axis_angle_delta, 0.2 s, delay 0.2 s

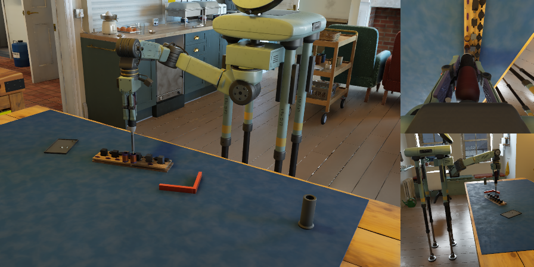R 634 -270 222, -1 0 -100, -95 -32 1, 30. Base. Camera 1696 678 707, -79 -48 -37, -53 85 2

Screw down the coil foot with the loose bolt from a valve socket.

position: -0.1 0.0 -0.9; rotation: 0.63 -0.75 -0.21 0.2; gripper: 0.1
base: 0.0 0.0 0.0
